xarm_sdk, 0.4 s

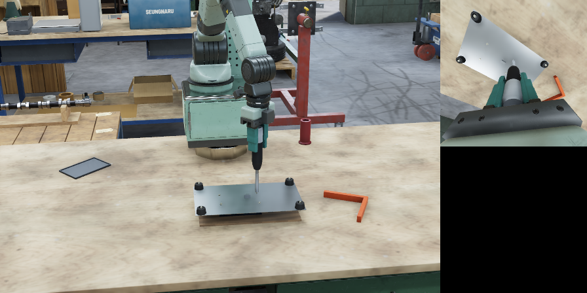R 452 62 197, -2 0 -100, -67 75 1, 31. Camera 2013 -197 838, -92 9 -38, 10 99 -2
arm.set_servo_cartesian([452.2, 61.6, 196.9, 179.3, -1.1, -138.3])
arm.set_gripper_position(277)

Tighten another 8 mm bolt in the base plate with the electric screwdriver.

arm.set_servo_cartesian([447.9, 61.1, 196.9, 179.7, -0.2, -138.2])
arm.set_gripper_position(0)
